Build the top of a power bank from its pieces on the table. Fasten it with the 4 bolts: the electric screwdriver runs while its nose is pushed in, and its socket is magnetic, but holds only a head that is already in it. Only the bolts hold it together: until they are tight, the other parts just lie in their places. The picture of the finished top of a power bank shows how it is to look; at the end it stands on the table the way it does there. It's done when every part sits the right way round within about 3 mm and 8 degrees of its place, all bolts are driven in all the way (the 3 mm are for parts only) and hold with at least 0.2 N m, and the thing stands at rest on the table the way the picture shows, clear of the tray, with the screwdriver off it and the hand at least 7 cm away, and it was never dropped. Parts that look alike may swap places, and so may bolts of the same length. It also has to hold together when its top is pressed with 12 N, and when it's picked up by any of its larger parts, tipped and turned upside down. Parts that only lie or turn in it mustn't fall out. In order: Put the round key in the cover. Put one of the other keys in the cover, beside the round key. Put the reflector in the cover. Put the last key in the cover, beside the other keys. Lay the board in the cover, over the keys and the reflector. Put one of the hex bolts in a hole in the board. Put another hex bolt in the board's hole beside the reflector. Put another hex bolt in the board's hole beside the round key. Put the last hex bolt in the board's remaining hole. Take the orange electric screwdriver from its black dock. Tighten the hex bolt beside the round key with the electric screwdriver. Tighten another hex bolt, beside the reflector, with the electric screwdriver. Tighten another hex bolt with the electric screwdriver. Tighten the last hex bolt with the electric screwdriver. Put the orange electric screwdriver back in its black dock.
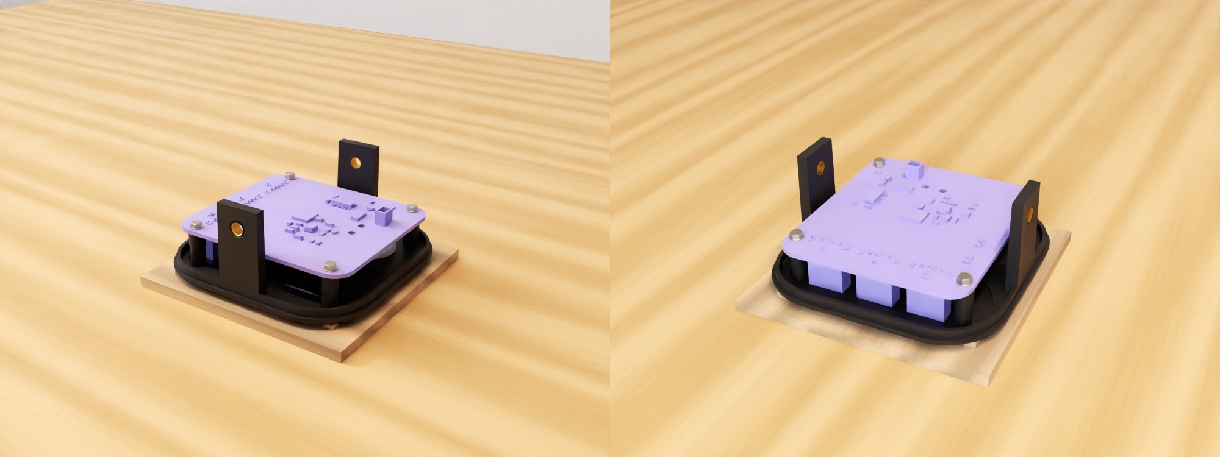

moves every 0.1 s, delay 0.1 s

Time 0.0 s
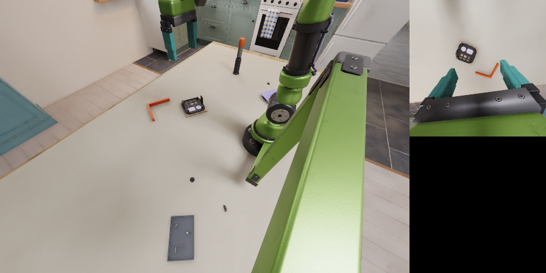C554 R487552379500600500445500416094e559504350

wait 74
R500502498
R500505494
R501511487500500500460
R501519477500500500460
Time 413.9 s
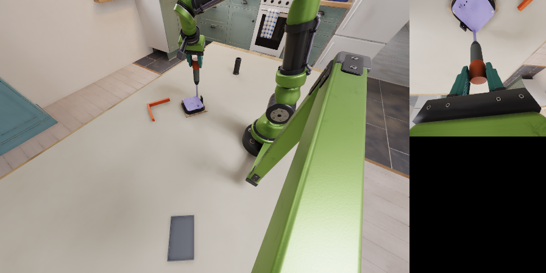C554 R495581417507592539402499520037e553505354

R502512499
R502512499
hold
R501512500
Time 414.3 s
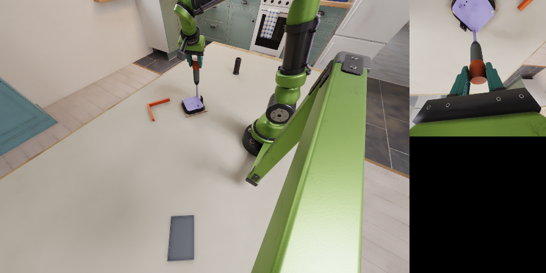C554 R495581417507592539402499520037e553505354

hold
R502512500
hold
hold
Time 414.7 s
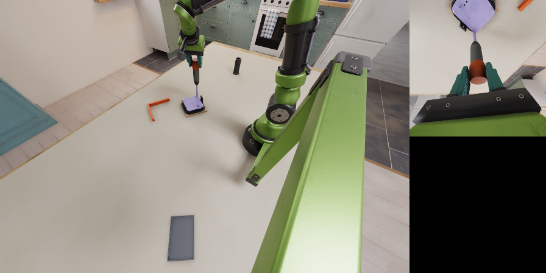C554 R495581417507592539402499519037e553505354

hold
hold
hold
hold
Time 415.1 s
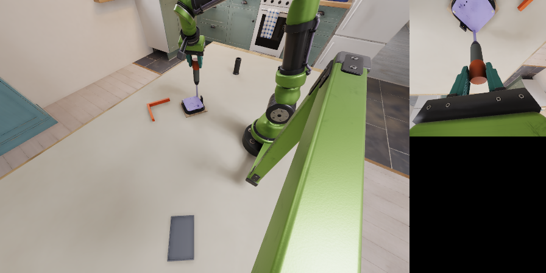C554 R495581417507592539402499520037e553505354

hold
hold
hold
hold
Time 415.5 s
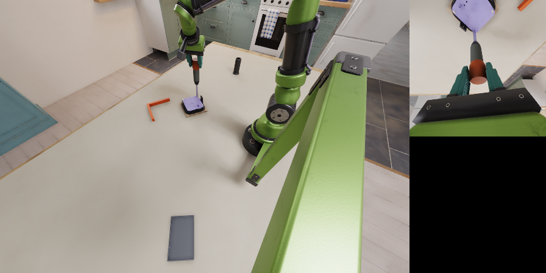C554 R495581417507592539402499520037e553505354

hold
hold
hold
hold
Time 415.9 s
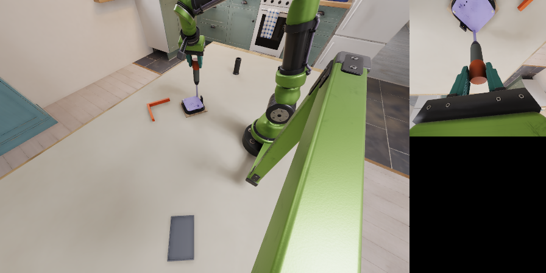C554 R495581417507592539402499520037e553505354

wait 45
R501508499500500500500
R500501497501500500500
R501497492504500501500
R505497484509500504500
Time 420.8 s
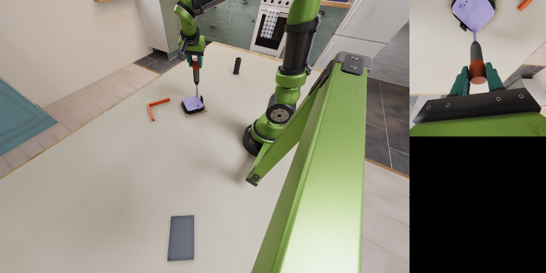C554 R495581417507591540402498520037e553505353

R508501478512500506500
R509503477513500506500
R510505476513500506500
R510506477512501506500
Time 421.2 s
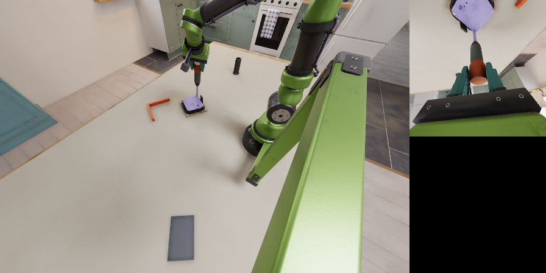C554 R498581409500583556402488518037e563503348

R508506481509501504500
R505505487506500503500
R504504492504500503500
hold
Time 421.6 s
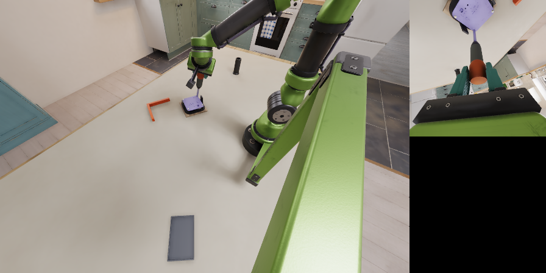C554 R501583401495572569404478515037e569503345

R500497499500500500500
R500491500
R501484500499500500500
R501479501496501499500
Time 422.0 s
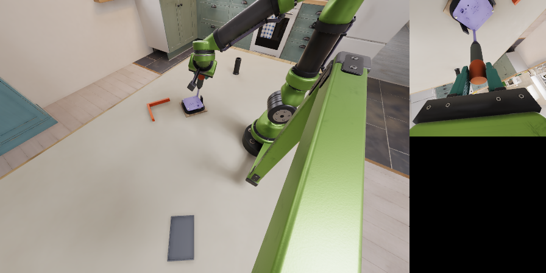C554 R502582400494571570404477515037e571503345

R501477500492501498500
R501479500489501496500
R501483499487501495500
R500487500486500494500
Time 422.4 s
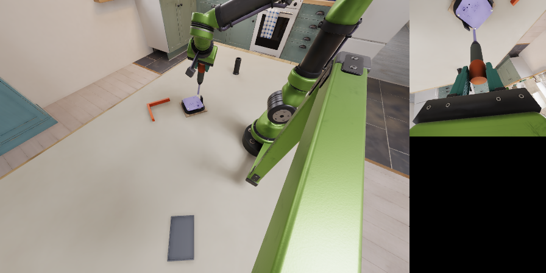C554 R502574400497579561403482519037e574503344

R499491499487499494500
R499495498488499494500
R499498497490499495500
R500500497494499497500
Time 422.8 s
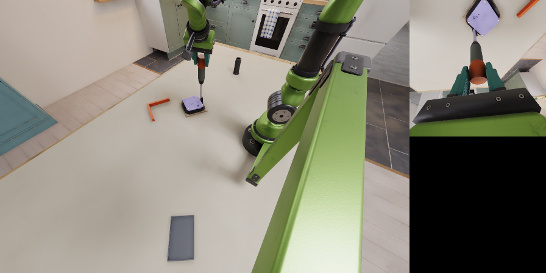C554 R502570399505590544402495521037e570503346

R501501497498500498500
hold
R500500499500500500500
hold
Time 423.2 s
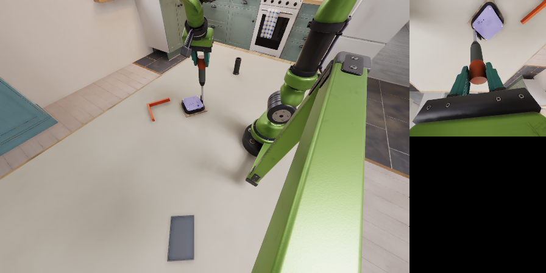C554 R502570398508592539402500520037e568503346

hold
hold
hold
hold
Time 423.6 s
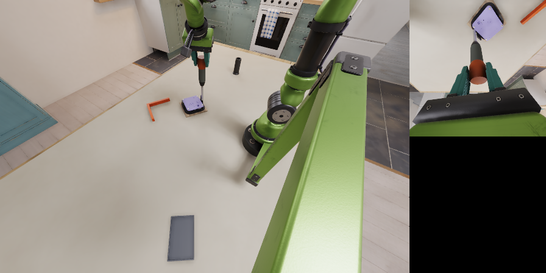C554 R502570398508592539402500520037e568503346

hold
hold
hold
hold
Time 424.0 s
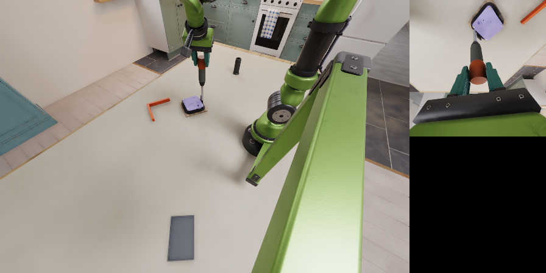C554 R502570398508592539402500520037e568503346

hold
hold
hold
hold
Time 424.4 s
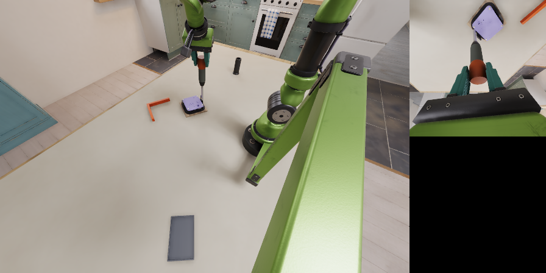C554 R502570398508592539402500520037e568503346

hold
hold
hold
hold
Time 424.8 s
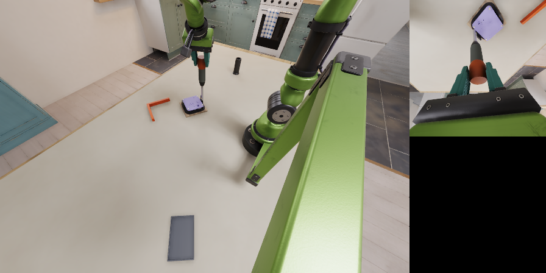C554 R502570398508592539402500520037e568503346

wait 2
R500502500
R501506501
R501510501
R500511500
R500511499
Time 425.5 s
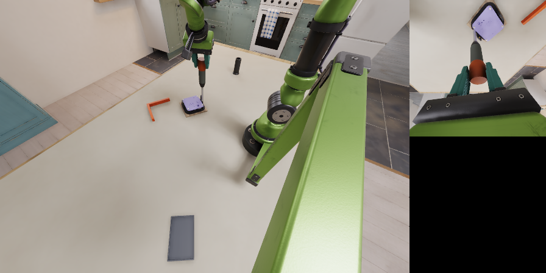C554 R502573398508592539402500520037e568503346

R500511499
R501509500
R501506500
R501505500
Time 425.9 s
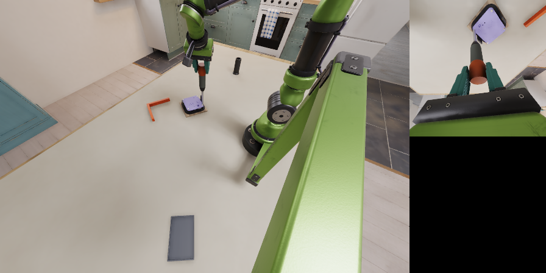C554 R502578398508592539402500520037e567503347

R500505500
R500506500
R501506500
R501506500
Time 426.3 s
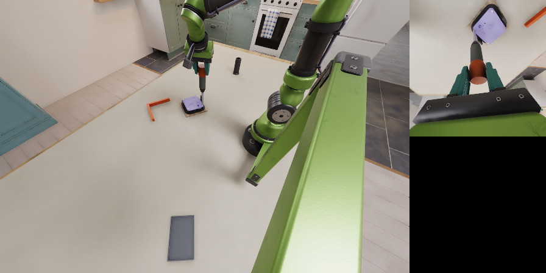C554 R502579398508592539402500520037e566503347

hold
R501504500
R501505500
hold
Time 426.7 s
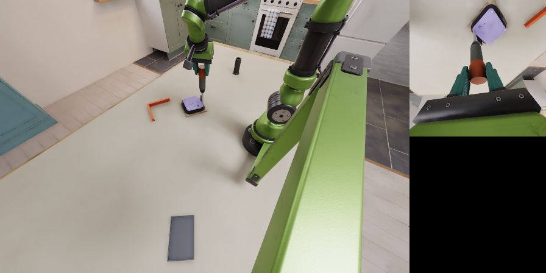C554 R503580398507592539402499520037e566503347

R501505500
hold
R502506500
hold
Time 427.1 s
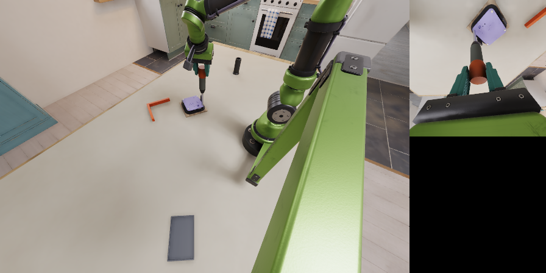C554 R503580398507592539402499520037e566503347

R502507500
hold
R502508499
R502509499
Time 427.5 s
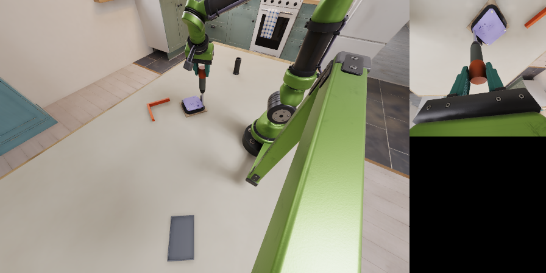C554 R503581398507592539402499520037e566503347

R502510499
R502511500
R502511500
hold
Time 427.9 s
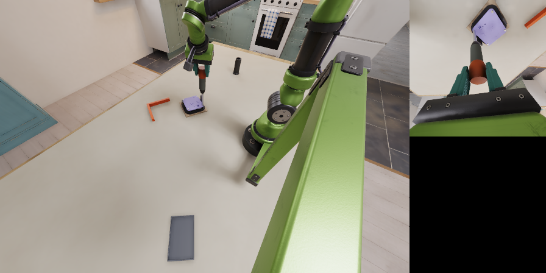C554 R503581398507592539402499520037e566503347

R502512500
hold
hold
hold
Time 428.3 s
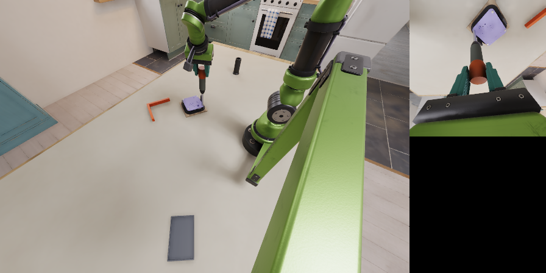C554 R502581398507592539402499520037e566503347

R503511499
hold
hold
R502511500
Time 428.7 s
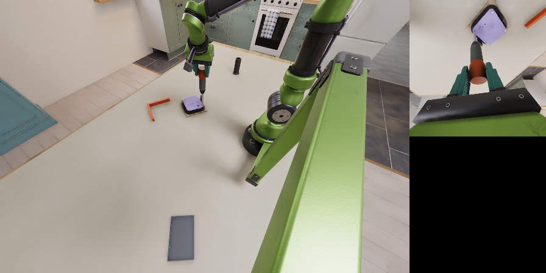C554 R503581398507592540402499520037e566503347

hold
hold
hold
hold
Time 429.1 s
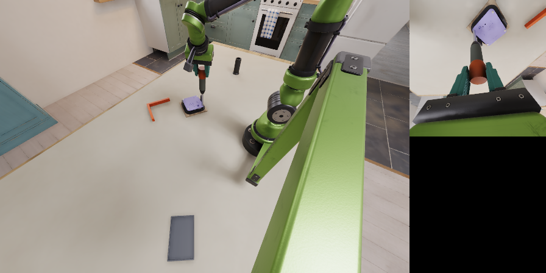C554 R502581398507592540402499520037e566503347

hold
hold
hold
hold
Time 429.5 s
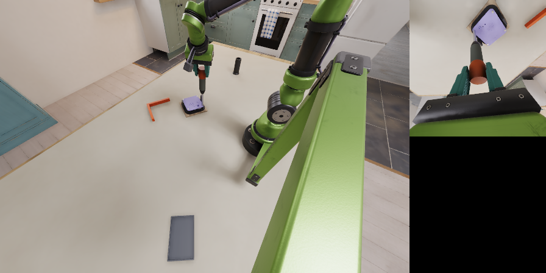C554 R503581398507592540402499520037e566503347

hold
hold
hold
hold
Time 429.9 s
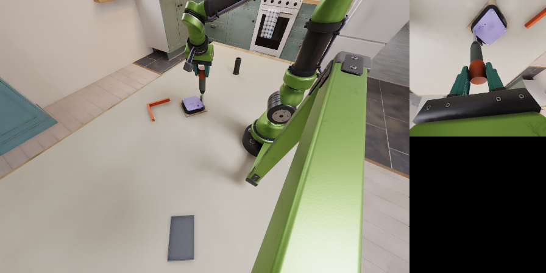C554 R502581398507592540402499520037e566503347

hold
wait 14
R500506501498500498500
R496500504498500497500
R489498508497501493500
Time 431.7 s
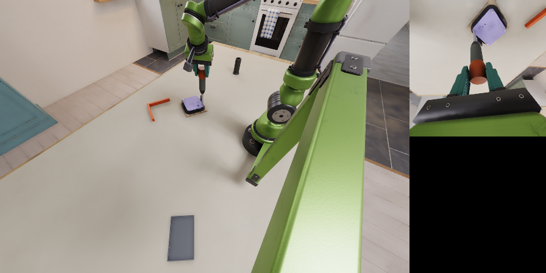C554 R502581398508592539402500520037e564503347

R482500510495501490500
R478503511495500487500
R475504511495499487500
R476506511495499487500
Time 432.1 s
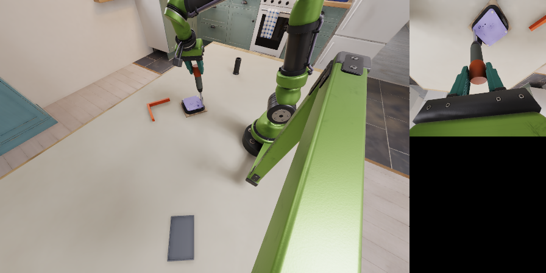C554 R496581402522592532403516520037e551505352

R478507511496500488500
R483506509497500490500
R488505506498499493500
R494503503499499496500
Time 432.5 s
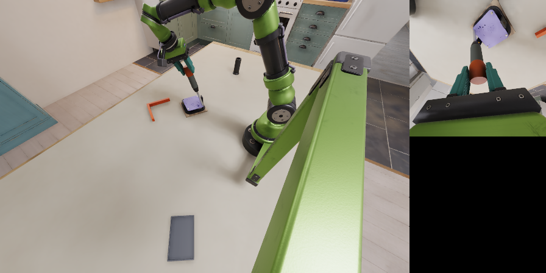C554 R487583405540588524409537518037e531515358

hold
R500497500
R500492500
R498484501501500501500
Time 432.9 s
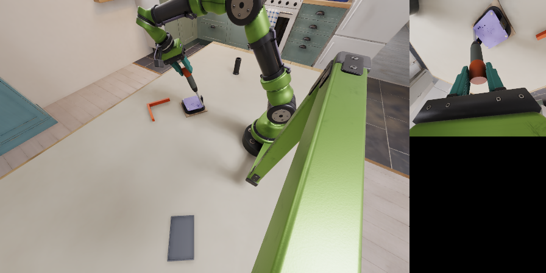C554 R485584406543587523410540517037e528517359

R495479502501500503500
R493479503502500506500
R492481503504500510500
R492483502505501513500
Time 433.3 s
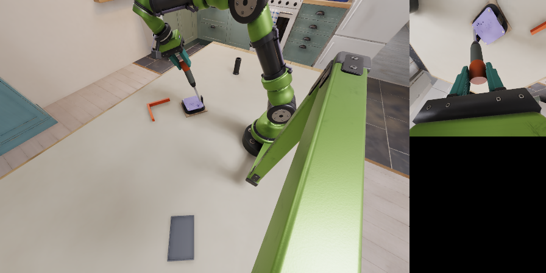C554 R483576407539589525408535518037e530515358

R492486502506501514500
R491489502506500513500
R491493501506500512500
R491496501505500510500
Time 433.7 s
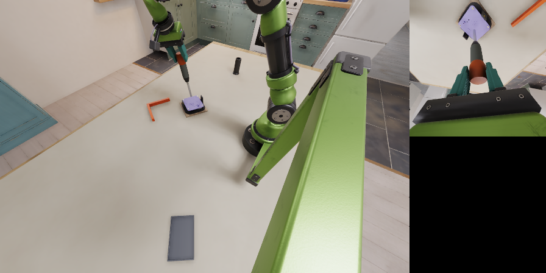C554 R480570408521592532403514520037e538511356

R491498502504500508500
R492499502503499505500
R494501502502499503500
R496501501
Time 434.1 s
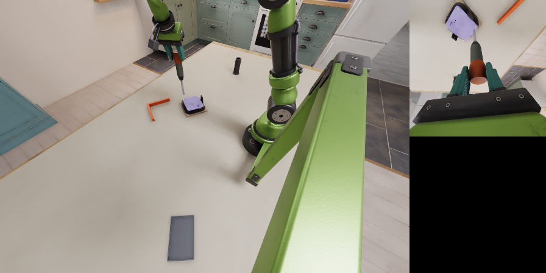C554 R476570409509592538402501520037e541509355

hold
hold
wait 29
R500502500
R501506501
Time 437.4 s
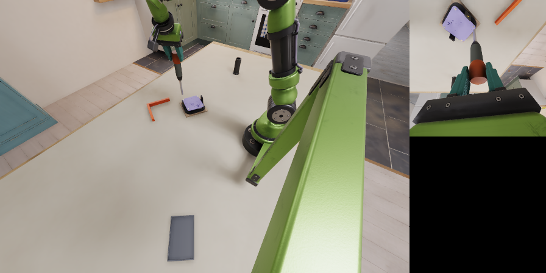C554 R475570409508592539402500520037e541509355

R502509501
R502511500
R500512499
R500512499
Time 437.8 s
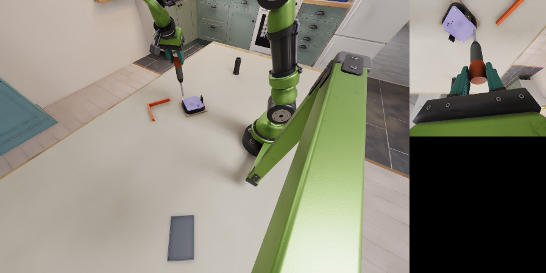C554 R475574409508592539402500520037e541509355

R500510500
R500506500
R500504499
R500504499
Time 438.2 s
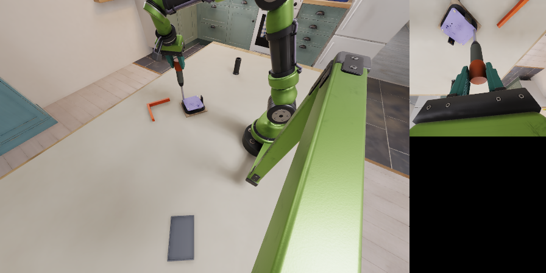C554 R475579409508592539402500520037e540510355

R501506499
R501507500
R501507500
R500507499
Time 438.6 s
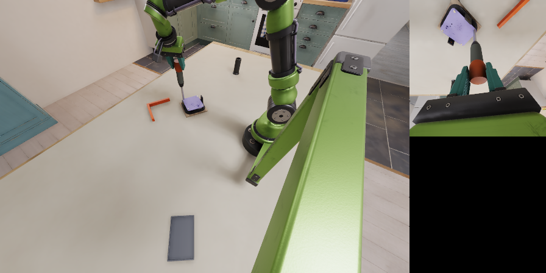C554 R475579409508592539402500520037e540510355

R500507499
hold
R501506500
R501506500
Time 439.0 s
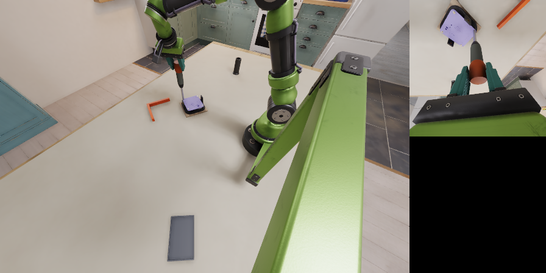C554 R475580409507592539402499520037e540510355

hold
R501507499
hold
R501508500
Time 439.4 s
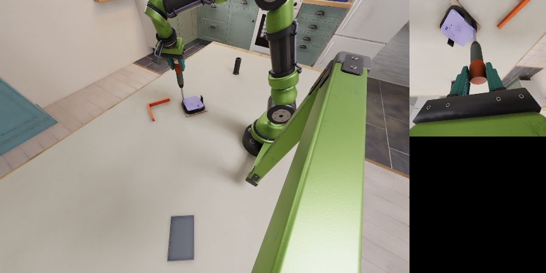C554 R475580409507592539402499520037e540510355

R501508500
R502509499
R502510499
R502511500
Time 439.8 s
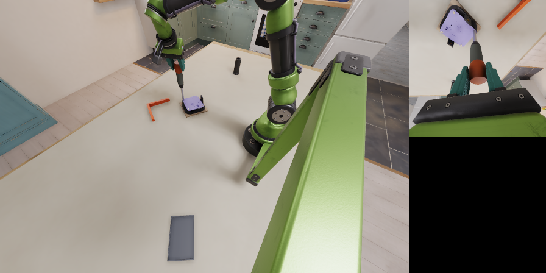C554 R475581409507592539402499520037e540510355

R502512500
hold
R502513499
hold
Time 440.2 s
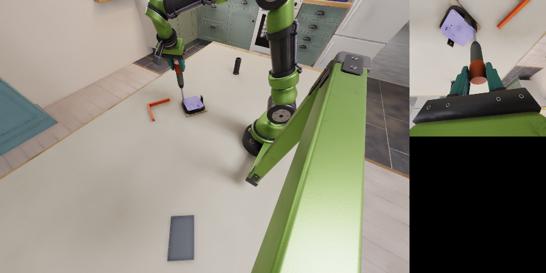C554 R475581409507592540402499520037e540509355

hold
R502513500
hold
R502513499
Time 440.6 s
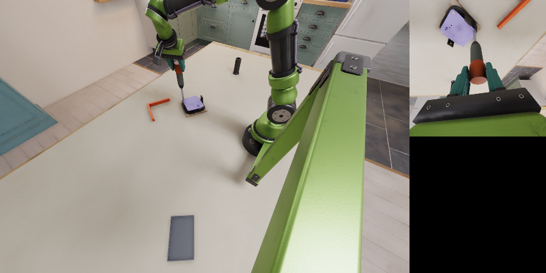C554 R475581409507591540402499520037e540509355

hold
hold
R502513500
hold
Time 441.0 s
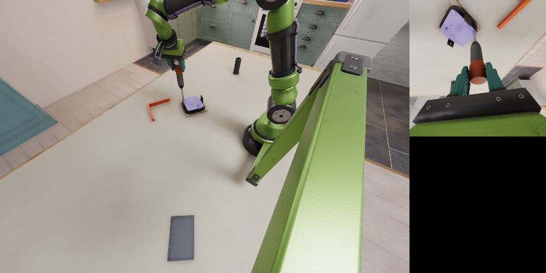C554 R475581408507591540402499520037e540509355

hold
hold
hold
hold
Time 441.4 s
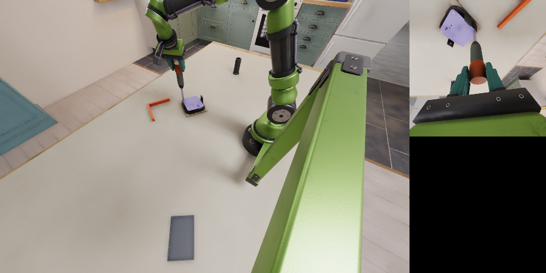C554 R475581409507591540402499520037e540509355

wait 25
R502511499
R501504497500501500500
R501498494502501501500
R504497486507500503500
R508501479511500505500
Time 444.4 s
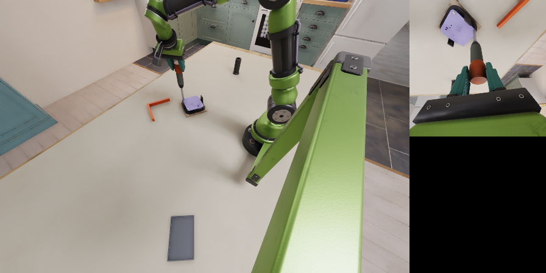C554 R476580407507590543402497521037e541509354

R509503476512500506500
R509504476512500506500
R509505477512500506500
R509506480511500506500
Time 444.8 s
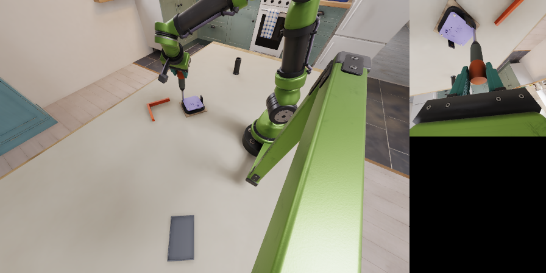C554 R480582397498579561403484518037e550505348

R507505486509501504500
R504503491506501502500
R502501496503501501500
R501499499
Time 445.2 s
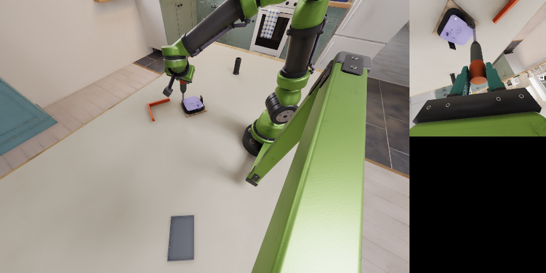C554 R482584392494571570404476516037e553505345

R500493501
R500486501500500500500
R501480501497499499500
R503477502493499498500
